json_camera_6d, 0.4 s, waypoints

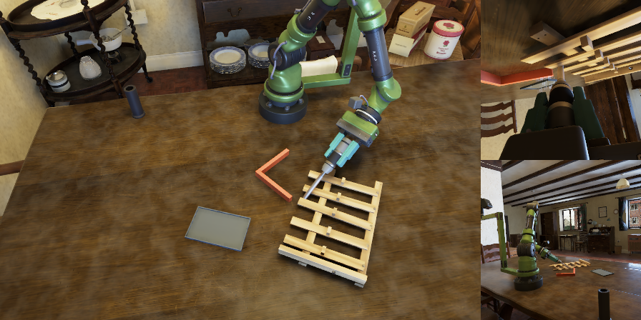R 254 -6 882, -59 80 8, 66 54 -52, 29. Camera 1508, -4 -67 -74
{"arm": {"position": [0.254, -0.006, 0.882], "rotation": [0.457, 0.258, 0.851, 0.664, 0.538, -0.519], "gripper": 0.029}}

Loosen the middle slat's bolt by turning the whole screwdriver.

{"arm": {"position": [0.254, -0.003, 0.885], "rotation": [0.447, 0.270, 0.852, 0.666, 0.536, -0.519], "gripper": 0.000}}
